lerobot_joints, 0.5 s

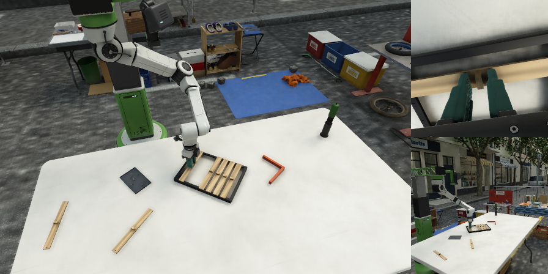R joints -105 60 116 91 -57 -68 -50, 581 280 39, 0 0 -100, -77 64 0, 24. Torso joints 560. Base. Camera 1448 168 1032, -72 16 -68, 24 97 -3
{"j1.pos": -104.7, "j2.pos": 60.4, "j3.pos": 115.8, "j4.pos": 91.2, "j5.pos": -57.4, "j6.pos": -68.4, "j7.pos": -49.7, "grip.pos": 25, "t1.pos": 560.0, "forward.pos": 0.0, "left.pos": 0.0, "turn_left.pos": 0.0}

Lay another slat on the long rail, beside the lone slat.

{"j1.pos": -103.0, "j2.pos": 62.7, "j3.pos": 115.9, "j4.pos": 99.3, "j5.pos": -57.2, "j6.pos": -72.0, "j7.pos": -49.9, "grip.pos": 25, "t1.pos": 559.9, "forward.pos": 0.0, "left.pos": 0.0, "turn_left.pos": 0.0}
